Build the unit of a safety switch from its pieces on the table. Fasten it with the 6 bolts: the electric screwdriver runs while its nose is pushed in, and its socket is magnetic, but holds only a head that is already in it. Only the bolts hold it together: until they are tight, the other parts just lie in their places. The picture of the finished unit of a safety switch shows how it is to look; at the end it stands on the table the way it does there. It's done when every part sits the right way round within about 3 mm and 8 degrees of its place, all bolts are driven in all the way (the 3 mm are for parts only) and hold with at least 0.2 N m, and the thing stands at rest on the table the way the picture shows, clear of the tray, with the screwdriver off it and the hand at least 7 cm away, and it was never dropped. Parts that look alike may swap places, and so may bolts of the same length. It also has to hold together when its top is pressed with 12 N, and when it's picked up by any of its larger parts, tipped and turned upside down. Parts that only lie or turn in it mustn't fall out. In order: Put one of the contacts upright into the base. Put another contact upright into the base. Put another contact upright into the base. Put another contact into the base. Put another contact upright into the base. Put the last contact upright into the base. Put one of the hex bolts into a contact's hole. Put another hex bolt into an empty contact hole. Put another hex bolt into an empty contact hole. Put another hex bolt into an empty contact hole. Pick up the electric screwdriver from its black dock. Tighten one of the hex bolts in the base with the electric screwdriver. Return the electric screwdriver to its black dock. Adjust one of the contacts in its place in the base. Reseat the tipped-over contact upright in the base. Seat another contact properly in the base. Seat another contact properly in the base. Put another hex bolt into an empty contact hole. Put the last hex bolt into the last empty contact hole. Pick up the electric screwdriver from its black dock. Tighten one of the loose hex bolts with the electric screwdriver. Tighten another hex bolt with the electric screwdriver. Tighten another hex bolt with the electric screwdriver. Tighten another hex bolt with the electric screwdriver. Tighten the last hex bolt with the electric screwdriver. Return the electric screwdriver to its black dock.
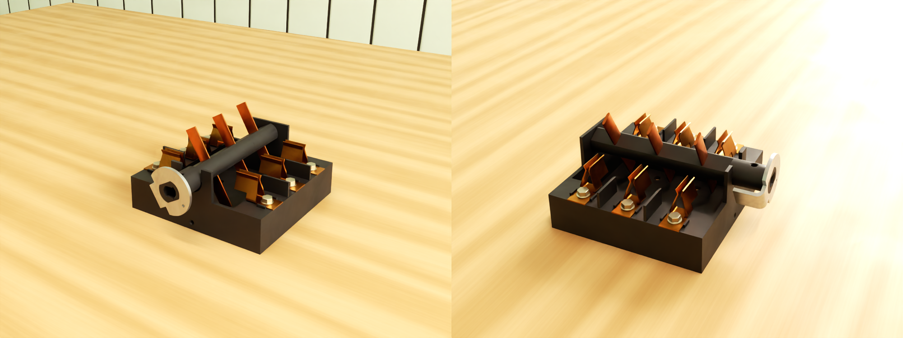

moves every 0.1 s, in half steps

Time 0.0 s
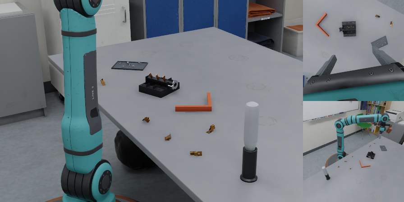C524 R498600732499600500413500549110

R500498498
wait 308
B501502500
B503508500
B508519500
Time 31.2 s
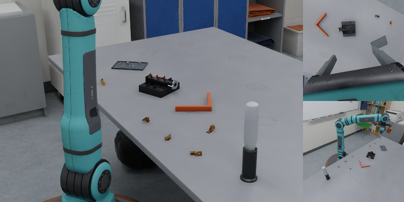C524 R497600733499600500413499549110

B513531500
B517541499
B520549499
B522555499
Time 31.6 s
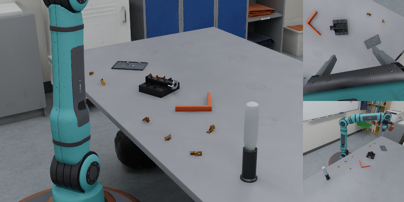C524 R485600749499600500413499549110

B524560500
B525562500
B525561499
B524557499
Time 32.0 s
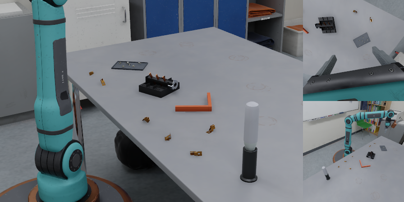C524 R467600771499600500413500549110

B521552500
B518545500
B514536500
B510525500
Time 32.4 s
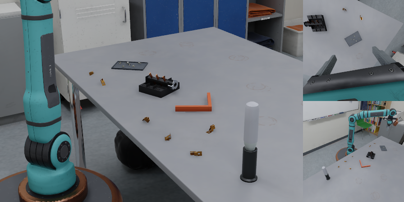C524 R456600785500600500413500549110

B506514500
hold
hold
hold
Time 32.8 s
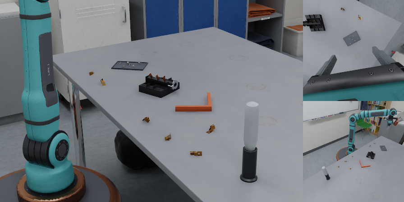C524 R454600787499600500413500549110

hold
hold
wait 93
R500492498
R500488498500498500496
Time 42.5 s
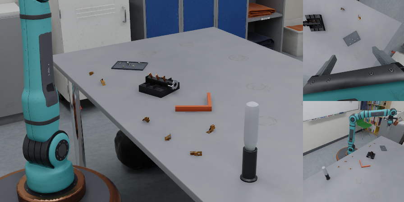C524 R454599787499600500413500549110

R495488495498494500500
R488498493497486503491
R478520487493474504500
R469546483489464505491
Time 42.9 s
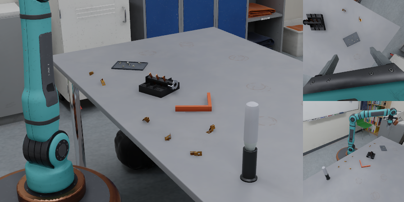C524 R453599786498600498410499543097

R464574480485454506500
R460594479483450504491
R462604478483448504500
R459604477482448502490
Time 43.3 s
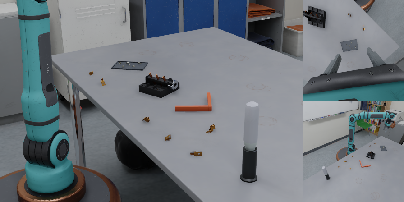C524 R447614783498599488401500516079

R457606476482448502500
R455608476482450500491
R455610476483450498500
R457608477483450498491
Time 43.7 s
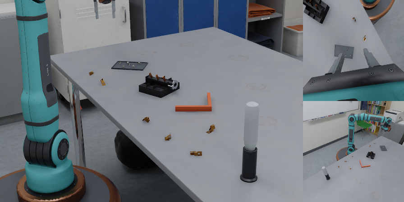C524 R439633779503597477401500485060

R459606477485450496500
R461608477485450496492
R461608475484450494500
R465608474486450493491
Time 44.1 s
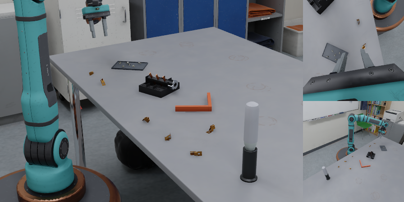C524 R432652775514594470410499456043

R465606476485452491500
R466606478487454491494
R466600479489458490500
R469590483492462492500
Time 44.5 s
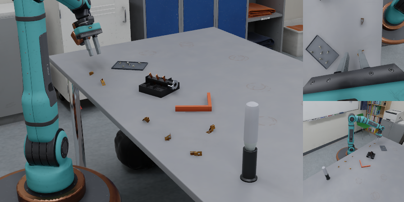C524 R427671771528591468426499433028

R476570485494470493500
R481550490495478495500
R490528494498488499500
R495512497500494500503
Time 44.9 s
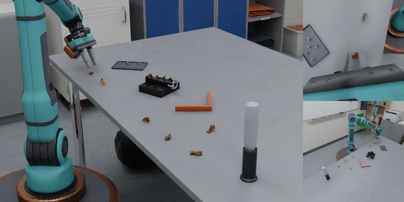C524 R423681769536588470436499423028

hold
R500498498500500500495
hold
hold
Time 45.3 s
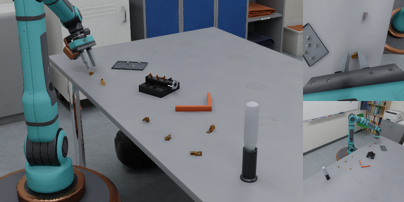C524 R423682769536588470437499422026

hold
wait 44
R500502498
R497510503500502500500
R496522507500504500500
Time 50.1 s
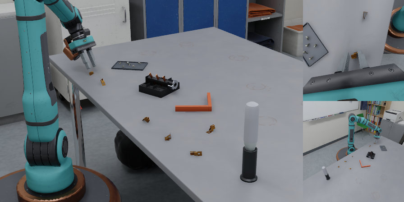C524 R423683770536588470437499422026

R493534512500506500500
R494536510
R495526505
R496514501
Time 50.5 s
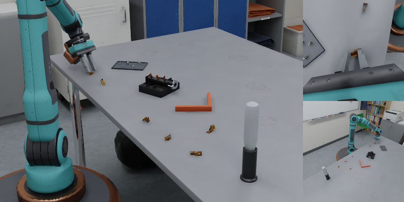C524 R422688771535588468435499424026

R498508500502500501497
hold
R501500498502500501497
hold
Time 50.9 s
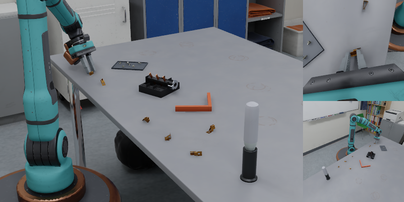C524 R421689772535589469435499424020

R501500498500500500497
hold
R500500498500500500497
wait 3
R500500498500500500497
hold
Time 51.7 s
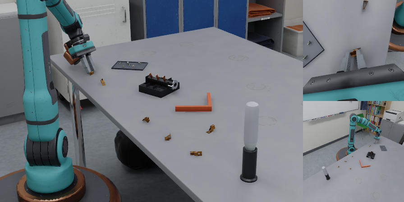C524 R421689772535588469435500424018

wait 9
R501494496
R501486494500500502500
R508474482506500507500
R517460469512500514500
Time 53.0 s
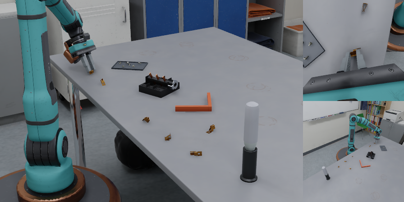C524 R422687770533590471435499424018

R532454445520500522500
R542454426526500531500
R549460414531500536500
R552470411532498538500
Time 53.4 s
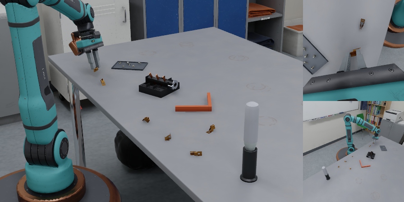C524 R429680758516598485435499424018

R553478415531498536500
R550486420530500532500
R545490423528500530500
R542494426528500530500
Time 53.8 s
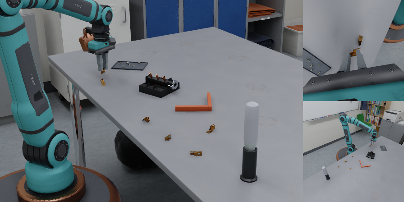C524 R437677746498600501435500424018

R540496426526500531500
R538496427526500529500
R538496429526500529500
R538494429526500529500
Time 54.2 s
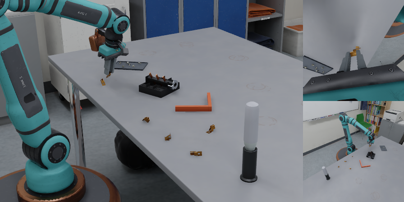C524 R444677734480596517435500424018

R541494430524500529500
R543496430524498529500
R544498427524498529500
R543500424524498531500
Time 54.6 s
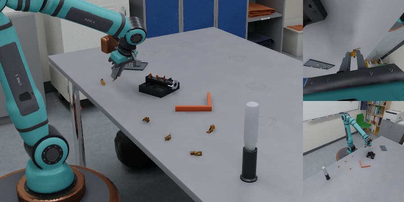C524 R453676721462586533436501424018

R547504421527500533500
R548510416527500537500
R551516415530498538500
R548522416527498537500
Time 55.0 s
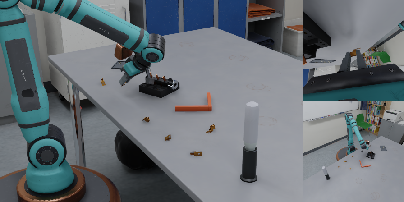C524 R461678707445569548435501424018

R543528424525498533500
R531534441519498526500
R519534460513498518500
R507528480
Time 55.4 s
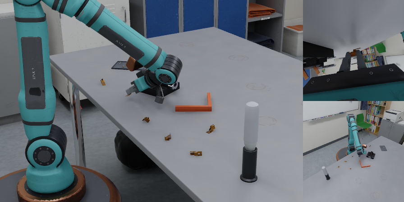C524 R467683698437555555435501424018

R501518494
R498508499
hold
R498500499
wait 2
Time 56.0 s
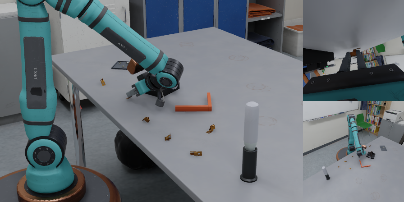C524 R467685697436554554436500423018

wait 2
R498500500
R498502500
R498504500
R496504499
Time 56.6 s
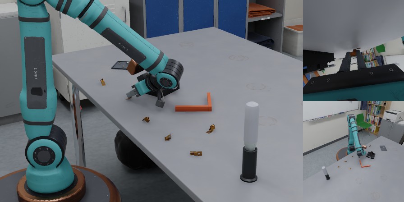C524 R467686697436554554436500423018

R496504499
R498504499
R498504500
R498498499
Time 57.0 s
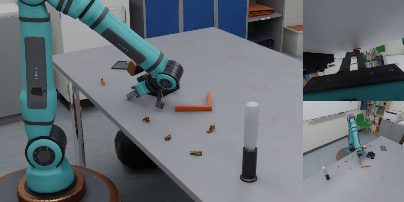C524 R467687697436554554436500423018

hold
R498496499
hold
hold
hold
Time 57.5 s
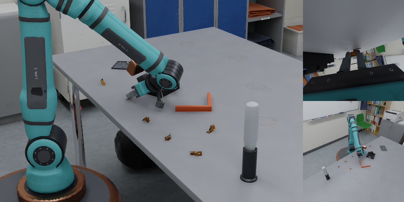C524 R467687697436554554436500423018

R498498500500500500510
hold
hold
hold
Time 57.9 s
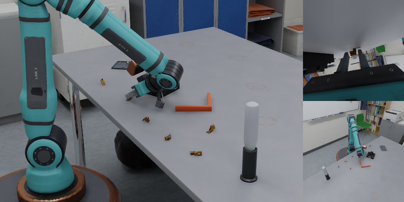C524 R467687697436554554436500423028

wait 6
R500496498
R501490498
R503482495500502500500
R505472495497508497500
R504468493492518492503
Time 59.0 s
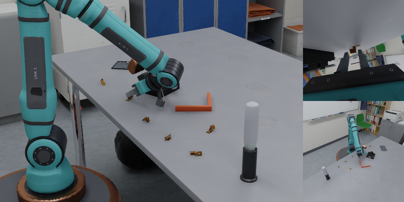C524 R467685697436554555435500424028

R505470495484532485500
R503478495479544480493
R500488500474554478500
R498494500468560479500
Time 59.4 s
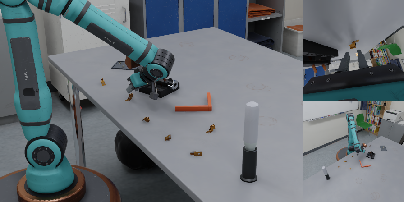C524 R469681696455566560419499441024

R498496500464564480500
R496498501463564482497
R496500499461566485507
R496500499460564489500
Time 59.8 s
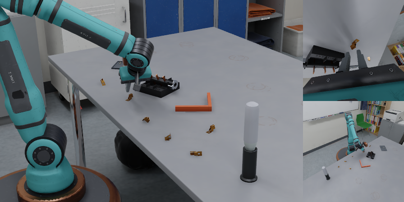C524 R468681696484582555403499475021

R496500499459566493500
R498498500458564498497
R498500500459564500507
R499500502460564504500
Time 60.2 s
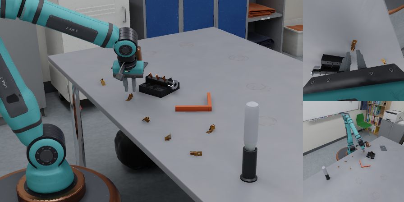C524 R468681696501593537400498508018

R498500500461564509500
R500500500464564513497
R500500500466558514507
R500500500472550513500
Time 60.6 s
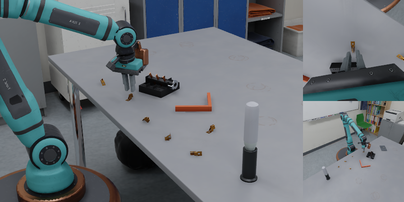C524 R467682697505599511412499548015

R498498500480536511500
R498498499488524509500
hold
hold
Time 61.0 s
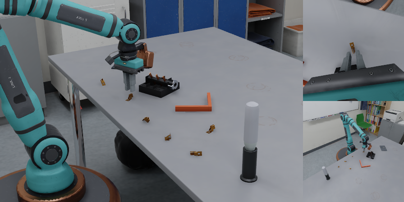C524 R467682697500600501422500563015

hold
R500498500500500500500
hold
hold
hold
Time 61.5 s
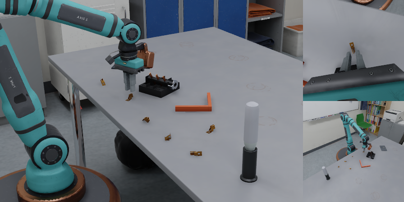C524 R467682697500600500423500563015

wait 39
R498502499
R497508497500496500500
R497516497500494500500
R499522496500492500500
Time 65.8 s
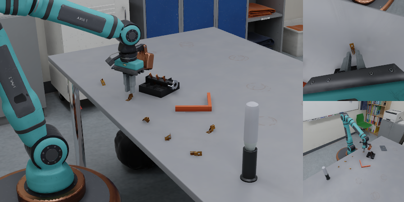C524 R467683697500600500421500562015

R500522498500494500500
R500516498
R500508500
hold
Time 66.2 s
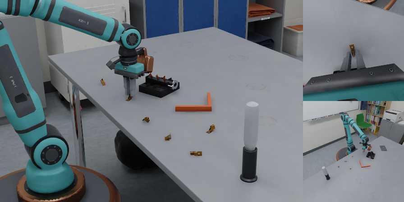C524 R467686697499600500420499560015

hold
R500498498500500500497
hold
R500498498500500500497
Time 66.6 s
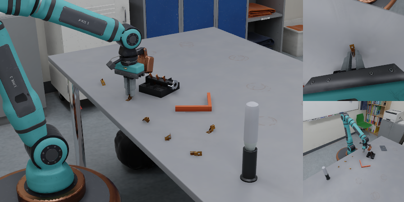C524 R467686697499600500420499560012

hold
R498498499500500500497
hold
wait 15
R500496498
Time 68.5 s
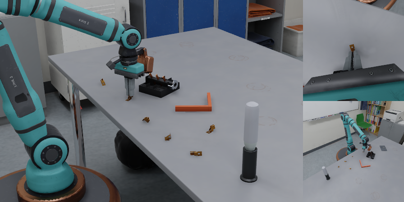C524 R467686697499600500420499560004

R500488500
R502476501
R506454507499500496500
R514436515497502495500
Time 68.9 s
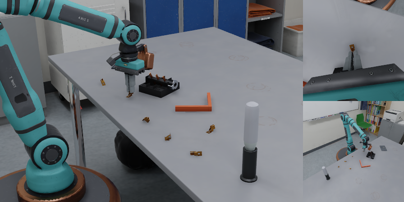C524 R468682697500600500420500560004

R528426530493504489500
R542432547488506486500
R552452561486506483500
R555474567486506483500
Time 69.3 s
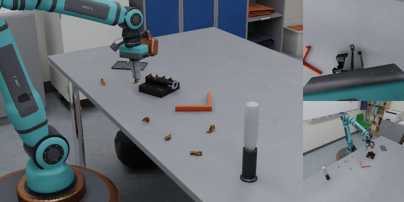C524 R475671706508599493422511562004

R552496561490504486500
R545508549493504489500
R530514532
R517510519
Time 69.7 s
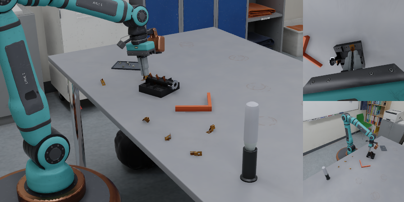C524 R482673714513598488424518563004

R506506509
hold
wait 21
R500500498
R498506500
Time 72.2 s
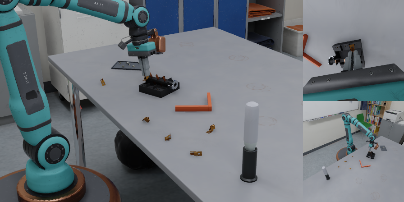C524 R483674715514598488424518563004

R496512501
R497518503
R496518501
hold
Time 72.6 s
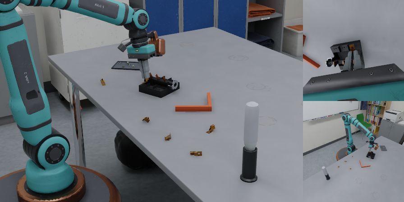C524 R483677715514598488424518563004

hold
hold
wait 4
R500502498
R500504498
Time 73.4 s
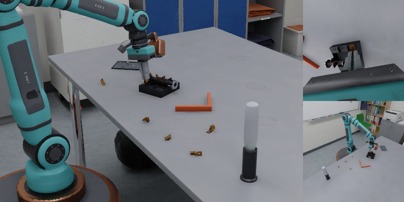C524 R482678715514598488424518563004

R500506498
R498506500
R498504500
R498504500
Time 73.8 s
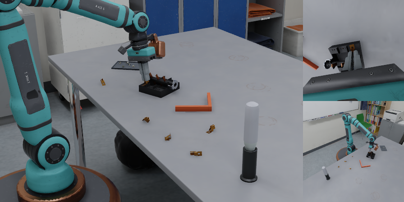C524 R482679715514598488424518563004

R500502498
R500504498
hold
R498498499
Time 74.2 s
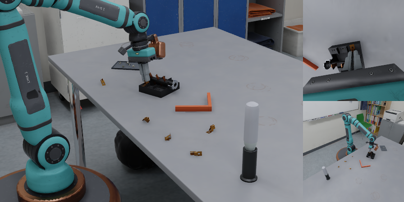C524 R483679715514598488424518563004

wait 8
R498498500
R498498500502500501500
R496498501503500505500
R498500500509500510500
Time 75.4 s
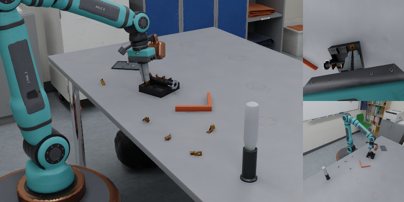C524 R482679715512599489424516563004

R500500498512500516500
R501500498514500517500
R503500497514500515500
R501500498512500514500
